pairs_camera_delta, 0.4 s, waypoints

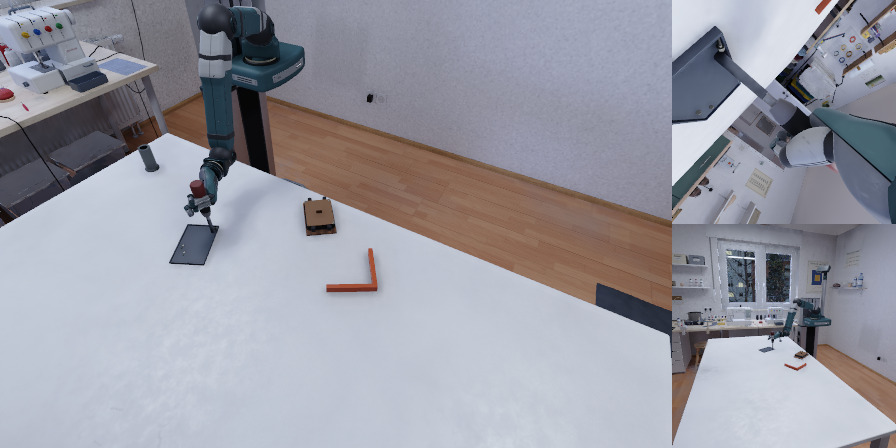R -411 -41 939, -70 50 -50, 71 46 -54, 0, tips 35 65 102, 20 40 64, 6 40 64. Base. Camera 780, 2 -70 -71

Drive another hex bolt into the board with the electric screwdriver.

position x=+0 y=+7 z=+7 rotation rx=+0.2 ry=+0.2 rz=-0.1 thumb thumb_x=+0 thumb_y=+1 thumb_z=+0 index index_x=+2 index_y=+9 index_z=-5 middle middle_x=-1 middle_y=+5 middle_z=-4 | base forward=+0 left=+0 turn_left=+0.0
